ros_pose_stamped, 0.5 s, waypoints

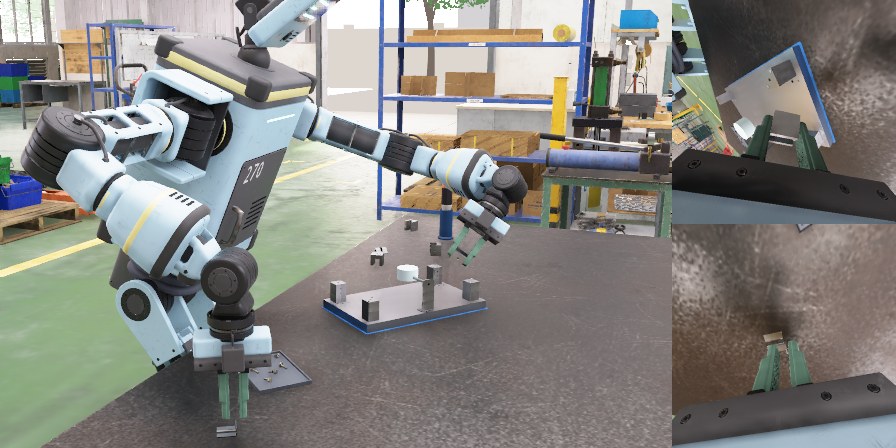R 284 -580 37, 0 0 -100, 90 43 0, 14. L 528 159 97, -48 -46 -75, 84 -1 -54, 31. Base. Camera 713 -1531 558, -27 94 -22, 96 27 0
right_pose: {position: {x: 0.2839, y: -0.5797, z: 0.0373}, orientation: {x: 0.535, y: 0.845, z: 0.000, w: 0.001}}
right_gripper: {position: 0.0136}
left_pose: {position: {x: 0.5280, y: 0.1589, z: 0.0974}, orientation: {x: -0.617, y: -0.702, z: 0.354, w: 0.032}}
left_gripper: {position: 0.0307}
base: {forward: 0.0000, left: 0.0000, turn_left: 0.000}

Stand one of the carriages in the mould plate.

right_pose: {position: {x: 0.2838, y: -0.5796, z: 0.0370}, orientation: {x: 0.535, y: 0.845, z: 0.000, w: 0.001}}
left_pose: {position: {x: 0.5579, y: 0.1055, z: 0.1094}, orientation: {x: -0.826, y: -0.467, z: 0.305, w: -0.085}}
left_gripper: {position: 0.0207}
